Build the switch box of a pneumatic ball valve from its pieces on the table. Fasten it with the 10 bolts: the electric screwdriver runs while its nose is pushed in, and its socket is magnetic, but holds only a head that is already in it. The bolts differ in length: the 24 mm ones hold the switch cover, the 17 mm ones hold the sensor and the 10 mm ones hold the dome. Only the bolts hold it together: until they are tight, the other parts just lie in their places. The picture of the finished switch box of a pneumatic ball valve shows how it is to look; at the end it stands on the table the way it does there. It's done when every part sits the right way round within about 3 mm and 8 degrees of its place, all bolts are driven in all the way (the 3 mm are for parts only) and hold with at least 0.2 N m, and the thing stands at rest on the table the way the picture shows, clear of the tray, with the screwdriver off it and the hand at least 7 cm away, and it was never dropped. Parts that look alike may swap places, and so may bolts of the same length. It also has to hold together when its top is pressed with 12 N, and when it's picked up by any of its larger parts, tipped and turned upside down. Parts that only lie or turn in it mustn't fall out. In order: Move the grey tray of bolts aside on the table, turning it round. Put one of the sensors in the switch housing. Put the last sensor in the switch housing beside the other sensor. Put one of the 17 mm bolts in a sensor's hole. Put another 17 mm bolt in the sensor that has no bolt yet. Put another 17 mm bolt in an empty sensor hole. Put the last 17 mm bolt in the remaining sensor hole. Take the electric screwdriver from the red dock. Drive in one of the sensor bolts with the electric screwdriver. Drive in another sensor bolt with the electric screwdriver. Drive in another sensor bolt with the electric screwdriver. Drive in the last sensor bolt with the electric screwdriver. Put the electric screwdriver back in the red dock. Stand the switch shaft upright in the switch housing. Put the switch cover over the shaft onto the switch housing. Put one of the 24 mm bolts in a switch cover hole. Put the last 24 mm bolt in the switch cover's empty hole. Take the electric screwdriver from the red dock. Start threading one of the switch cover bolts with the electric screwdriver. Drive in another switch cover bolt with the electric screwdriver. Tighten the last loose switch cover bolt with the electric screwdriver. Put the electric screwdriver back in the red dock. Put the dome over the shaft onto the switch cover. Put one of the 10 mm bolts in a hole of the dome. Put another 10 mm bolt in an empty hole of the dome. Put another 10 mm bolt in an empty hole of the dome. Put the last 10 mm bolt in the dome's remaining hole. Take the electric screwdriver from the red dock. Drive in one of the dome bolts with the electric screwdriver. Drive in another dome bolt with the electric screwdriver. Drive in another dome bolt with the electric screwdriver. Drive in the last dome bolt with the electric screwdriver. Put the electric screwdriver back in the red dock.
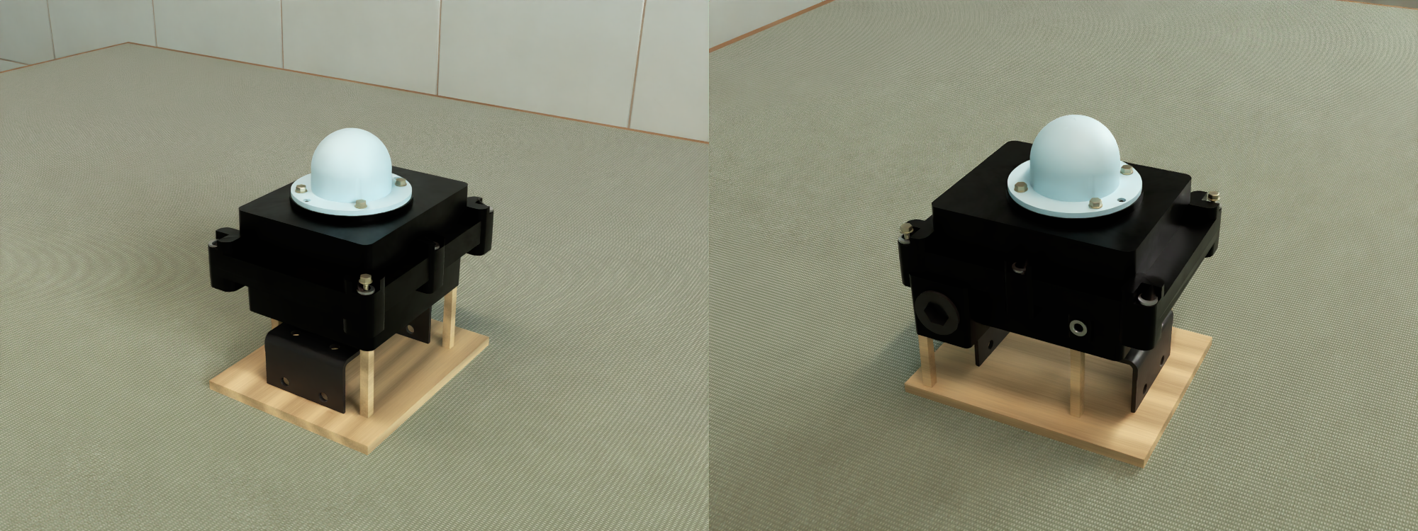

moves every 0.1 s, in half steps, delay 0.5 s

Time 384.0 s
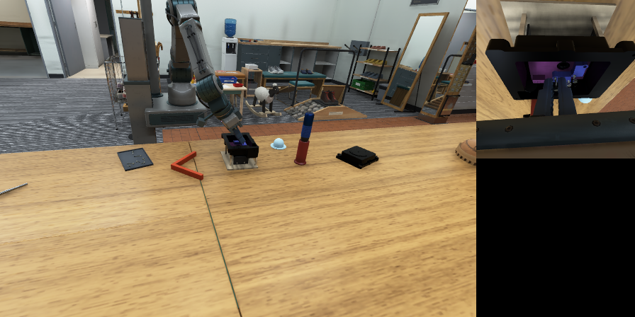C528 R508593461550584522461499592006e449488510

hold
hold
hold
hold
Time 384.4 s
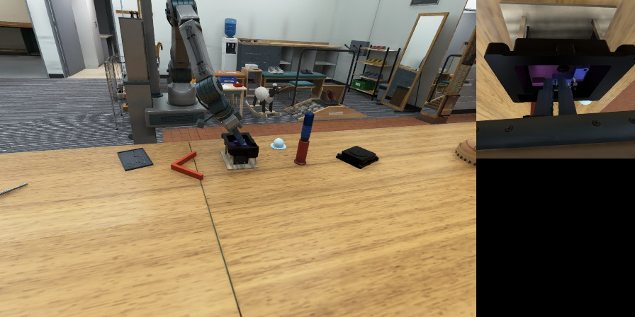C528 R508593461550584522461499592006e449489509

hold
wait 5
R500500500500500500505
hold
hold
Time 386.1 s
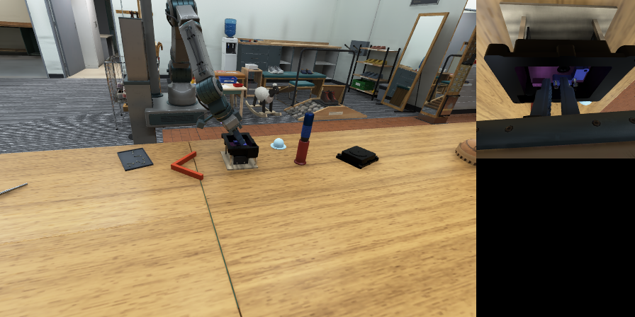C528 R508593461550584522461499592011e449489509

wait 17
R500498502
R498494502
R496486500
R494480498500502500500
R490474500500508502500
R486472502500516504500
R476476501498528508500
R468484501498542512500
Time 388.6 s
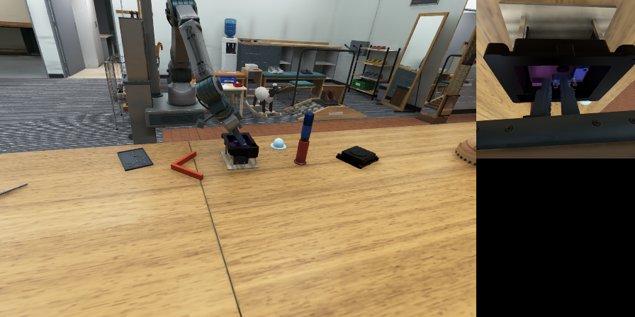C528 R508592461550584522461499592011e448488510

R460492503500552516500
R454496505500560518500
R452500503502562520500
R452500501504562520500
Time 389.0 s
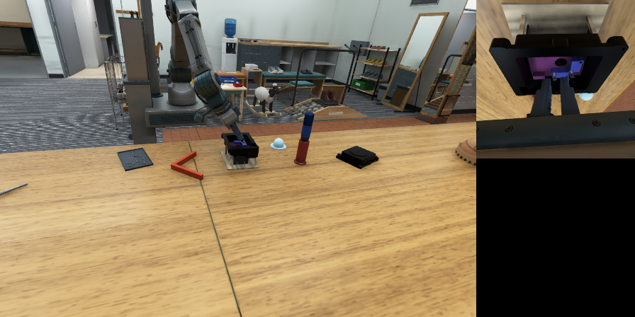C528 R506588461550585518469498595011e447483515

R452502501506562518500
R452504501506564518500
R450504503508562516500
R452502501510562516500
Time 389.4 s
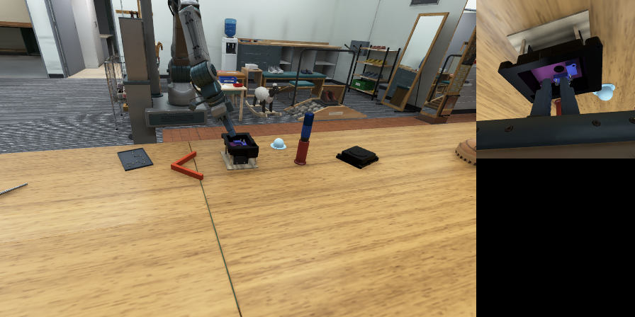C528 R497586462544590499506498600011e449475525

R450504501512562514500
R452506501514564512500
R452508503516564510500
R452506503518562510500
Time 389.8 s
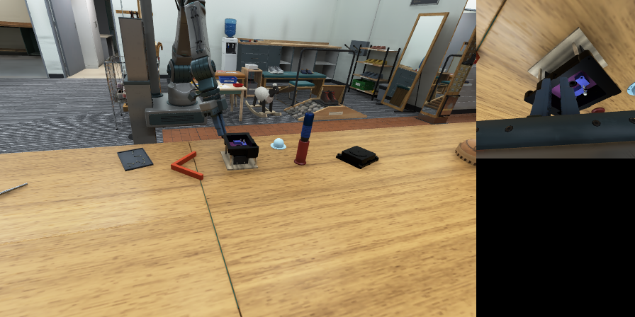C528 R487586463527595486554497584011e456472533

R452506503518562508500
R452506503518564506500
R452506501518564504500
R452506503518562502500
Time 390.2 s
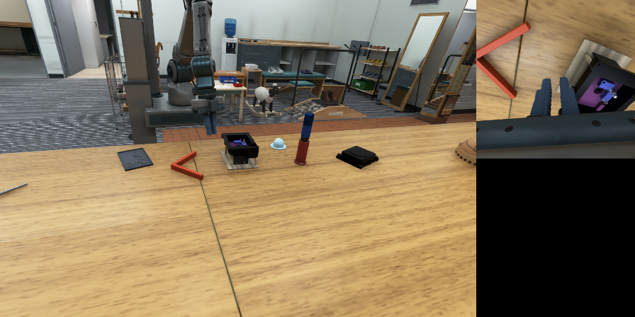C528 R479587463514598486582497557011e463473536

R452506501518562498500
R450506505518562496500
R450506505518562494500
R450508505516562492500
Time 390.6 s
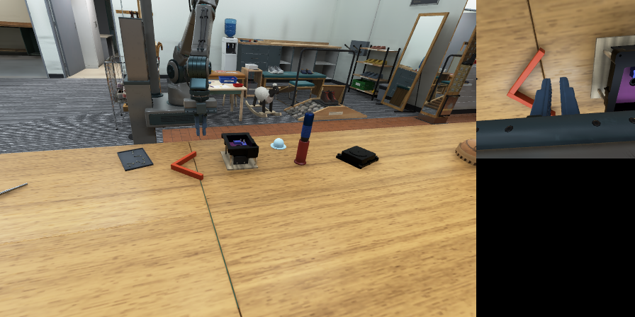C528 R470588463504600494599497516011e468476533

R452508503516564492500
R452508503516564490500
R452508501514562488500
R450508501510562486500e473512469
